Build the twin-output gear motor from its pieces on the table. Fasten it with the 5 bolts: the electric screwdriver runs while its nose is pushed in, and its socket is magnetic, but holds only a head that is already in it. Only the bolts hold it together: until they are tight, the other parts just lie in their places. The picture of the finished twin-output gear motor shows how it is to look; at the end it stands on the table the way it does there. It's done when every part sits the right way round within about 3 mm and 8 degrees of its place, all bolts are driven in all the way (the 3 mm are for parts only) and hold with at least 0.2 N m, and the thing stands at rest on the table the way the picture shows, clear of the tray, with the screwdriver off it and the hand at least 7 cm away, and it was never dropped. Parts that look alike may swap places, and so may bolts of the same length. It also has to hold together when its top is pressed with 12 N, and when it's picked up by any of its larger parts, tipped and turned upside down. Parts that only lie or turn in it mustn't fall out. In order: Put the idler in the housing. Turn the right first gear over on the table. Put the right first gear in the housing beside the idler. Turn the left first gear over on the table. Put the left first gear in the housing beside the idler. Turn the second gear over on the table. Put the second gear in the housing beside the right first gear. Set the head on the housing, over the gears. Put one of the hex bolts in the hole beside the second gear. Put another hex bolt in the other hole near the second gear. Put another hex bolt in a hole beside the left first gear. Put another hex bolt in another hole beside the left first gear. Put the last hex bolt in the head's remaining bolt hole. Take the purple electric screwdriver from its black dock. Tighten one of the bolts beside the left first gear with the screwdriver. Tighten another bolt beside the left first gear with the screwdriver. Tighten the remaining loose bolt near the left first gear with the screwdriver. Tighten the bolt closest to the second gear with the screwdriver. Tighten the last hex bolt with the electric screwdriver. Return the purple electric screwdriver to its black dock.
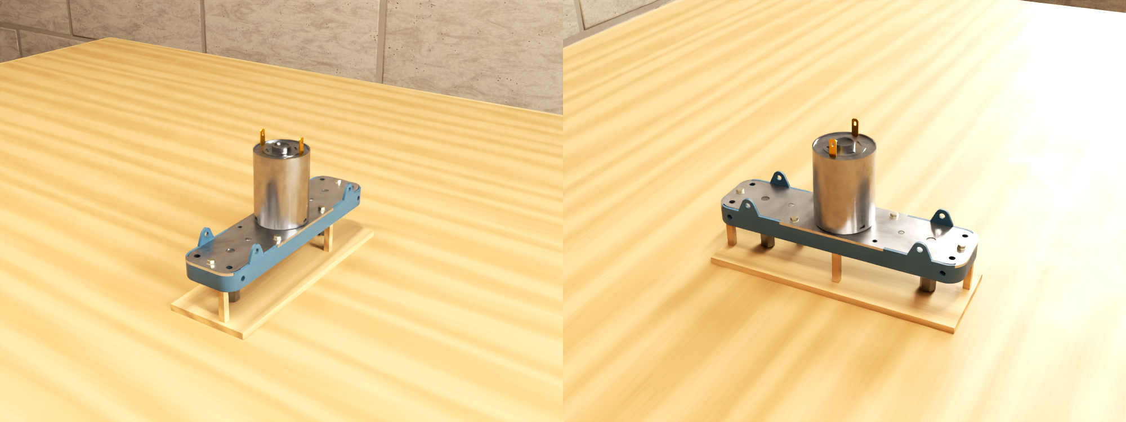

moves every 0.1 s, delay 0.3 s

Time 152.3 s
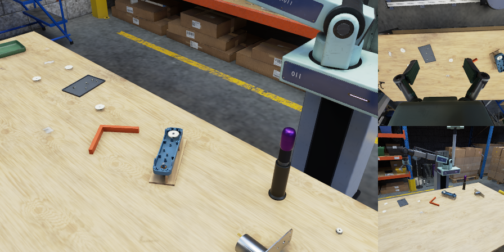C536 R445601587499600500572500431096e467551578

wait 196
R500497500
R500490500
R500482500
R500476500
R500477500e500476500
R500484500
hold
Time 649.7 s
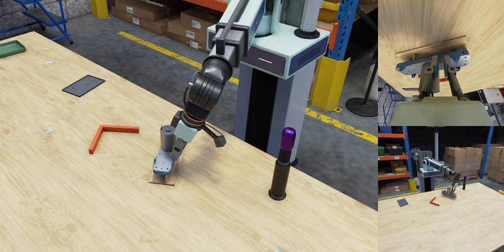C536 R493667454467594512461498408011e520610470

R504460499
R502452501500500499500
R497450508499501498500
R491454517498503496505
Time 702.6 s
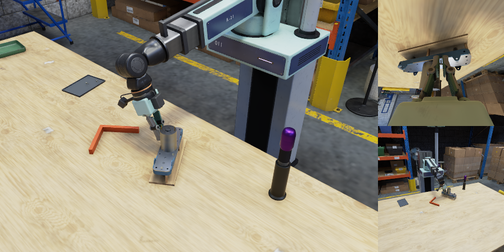C536 R480667475534593482542502591006e479610502

hold
R501502500
R501501499
R500501499
R499501499
R499502500
R499502501
hold
R499501502
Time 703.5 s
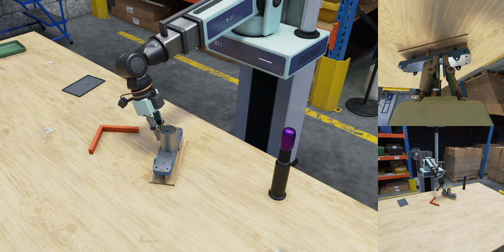C536 R480667475534593483542502591006e479610501

R500501502
R501502502
R501501500
R500502500
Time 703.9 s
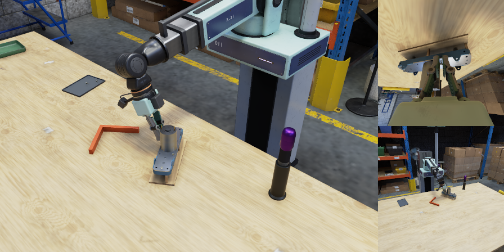C536 R480667475534592482542502591006e479610502

hold
R500503500
R500502500500501500500
hold
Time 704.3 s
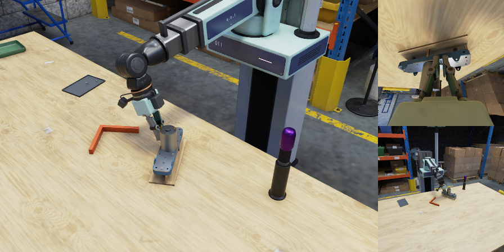C536 R480667475533593482542502591006e479610502

R500503500
R500502500
hold
R500501500
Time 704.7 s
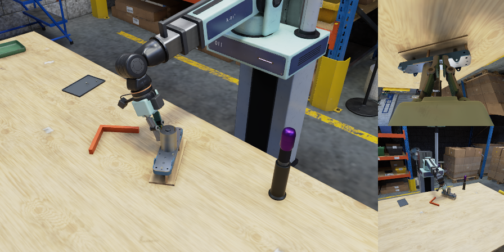C536 R480668475533593482543502590006e479611502

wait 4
R501502500
hold
R500501499
hold
R499501499
R499502500
R499501501
hold
R500501501
R501502501
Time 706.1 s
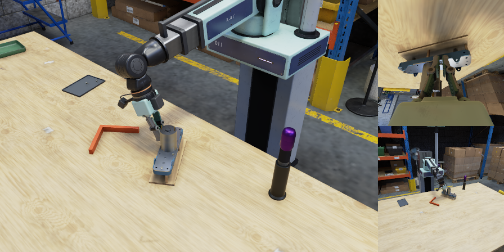C536 R480668475534593482543502590006e479611502

R501502502
R501501502
R502501501
R503501501
R503501500
hold
R502502499
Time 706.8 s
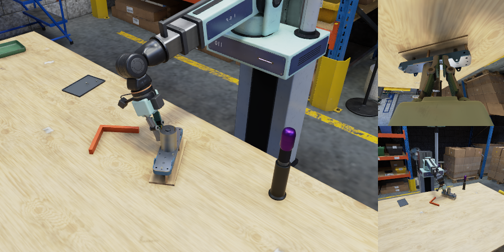C536 R480668475533593482543502590006e479611502

R502501499
R502501498
R501501498
hold
R500502497
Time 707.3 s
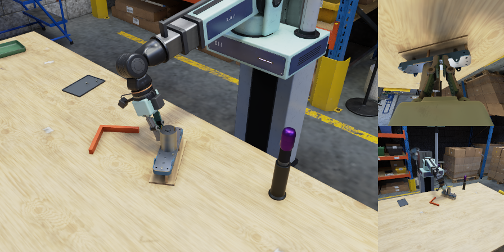C536 R480668475533593482543502590006e479611502

R499502498
R499501498
R498501499
hold
R498502500
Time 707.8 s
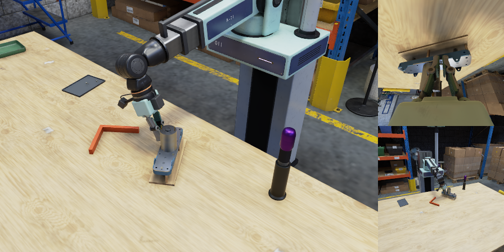C536 R480668475533593483543501590006e479611501

R498502501
R497501501
R498501502
R498501503
R500500500500500500500
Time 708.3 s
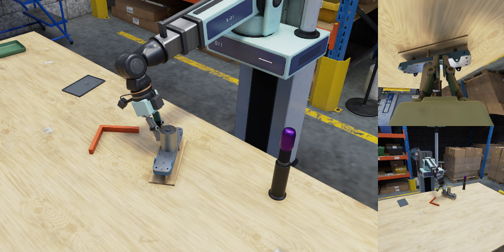C536 R480668475534592482543501590006e479611502

hold
hold
hold
hold
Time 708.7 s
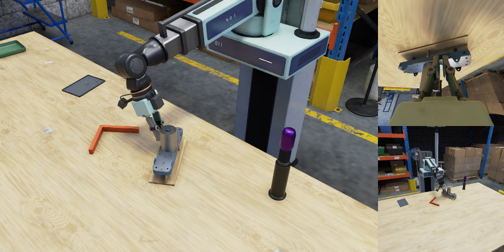C536 R480668475534592482543502590006e479611502

hold
R499500500500500500514
R499500500500500500505
hold
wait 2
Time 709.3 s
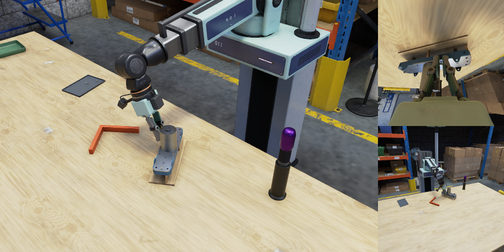C536 R480668475534592482543502590012e479611502

hold
hold
hold
hold
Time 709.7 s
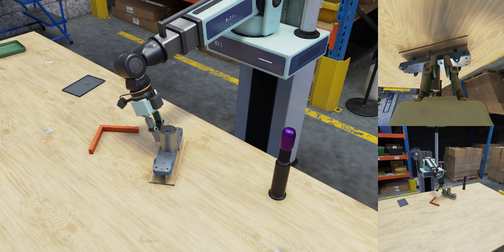C536 R480668475534592482543502590009e478611502

hold
hold
hold
hold
hold
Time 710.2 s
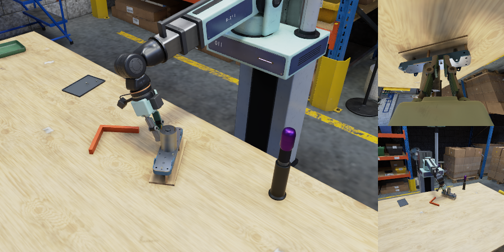C536 R480668475534592482543502590011e478611502

hold
hold
hold
hold
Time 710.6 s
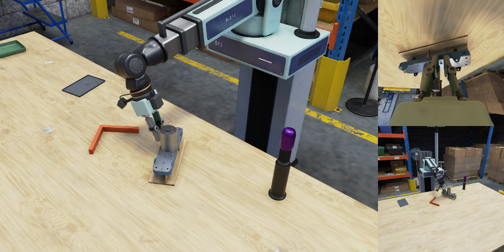C536 R480668475534592482543501590011e478611502

hold
hold
hold
hold
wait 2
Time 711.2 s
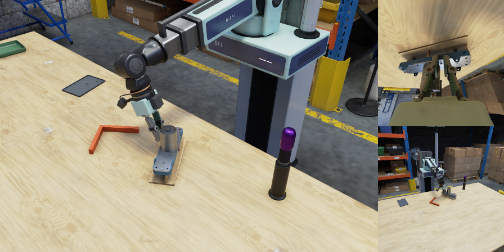C536 R480668475534592482543501590011e478611502

hold
hold
hold
hold
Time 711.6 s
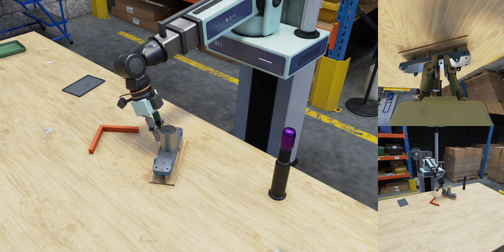C536 R480668475534592482543501590011e478611502

hold
hold
hold
hold
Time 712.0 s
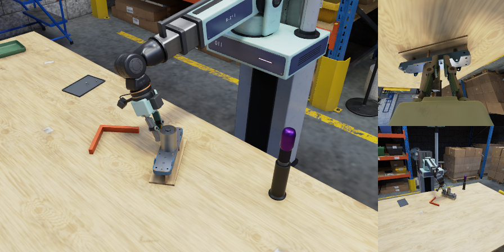C536 R480668475534592482543502590011e478611502

hold
hold
hold
hold
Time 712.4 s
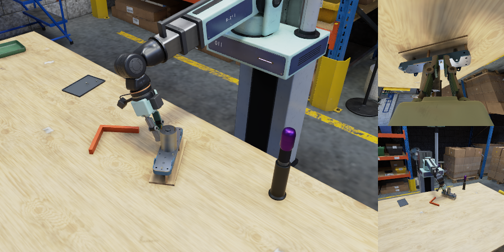C536 R480668475534592482543502590011e478611502

hold
hold
hold
hold
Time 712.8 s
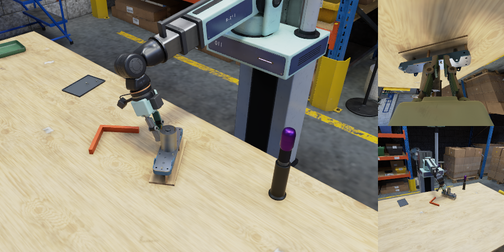C536 R480668475534592482543502590011e478611502

hold
hold
hold
hold
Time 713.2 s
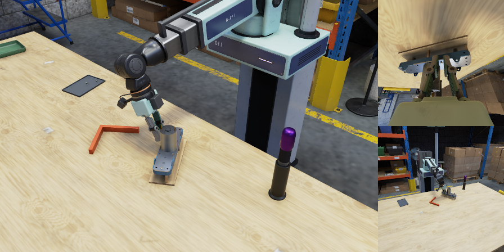C536 R480668475534592482543502590011e478611502

hold
hold
hold
hold
